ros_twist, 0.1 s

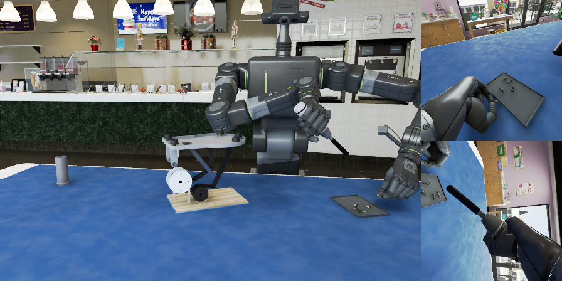R 526 53 195, 50 -47 -73, 80 57 18, 0, tips 36 65 102, 20 35 72, 5 34 71, -9 28 67, -21 28 66. L 495 280 20, -2 -50 -87, -100 6 -1, 0, tips 18 -39 106, 19 -51 108, 7 -46 62, -10 -43 56, -22 -42 51. Base. Camera 1491 -43 381, -97 -17 -20, -18 98 -1

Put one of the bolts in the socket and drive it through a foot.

right_twist: {linear: {x: 0.079, y: 0.134, z: -0.159}, angular: {x: 0.31, y: -0.21, z: 0.29}}
right_gripper: {position: 0.000}
right_thumb: {thumb_x: 0.000, thumb_y: 0.000, thumb_z: 0.000}
right_index: {index_x: 0.000, index_y: 0.000, index_z: 0.000}
right_middle: {middle_x: 0.000, middle_y: 0.000, middle_z: 0.000}
right_ring: {ring_x: 0.008, ring_y: 0.009, ring_z: 0.016}
right_little: {little_x: 0.000, little_y: 0.000, little_z: 0.000}
left_twist: {linear: {x: 0.004, y: 0.015, z: -0.011}, angular: {x: -0.13, y: -0.01, z: 0.56}}
left_gripper: {position: 0.000}
left_thumb: {thumb_x: 0.000, thumb_y: 0.000, thumb_z: 0.000}
left_index: {index_x: 0.000, index_y: 0.000, index_z: 0.000}
left_middle: {middle_x: 0.000, middle_y: 0.000, middle_z: 0.000}
left_ring: {ring_x: 0.000, ring_y: 0.000, ring_z: 0.000}
left_little: {little_x: 0.000, little_y: 0.000, little_z: 0.000}
cmd_vel: {linear: {x: 0.000, y: 0.000}, angular: {z: 0.00}}
